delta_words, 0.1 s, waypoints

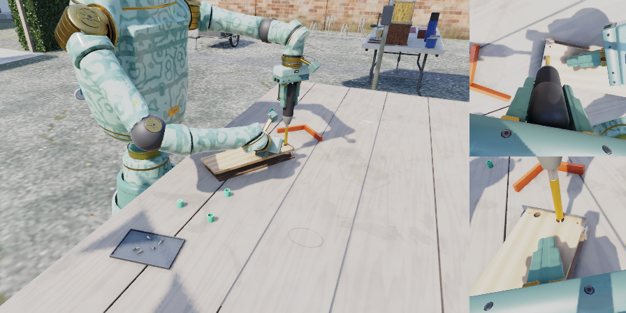R 133 525 1034, 41 51 75, 88 0 -47, 0. L 179 380 1071, 0 100 0, -87 0 -49, 36. Base. Camera 577, 0 48 88, 100 0 0

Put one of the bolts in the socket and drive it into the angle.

R left 1 down 6 near 1 tipnear 1 L down 10 tipaway 0 close 10 B500499500
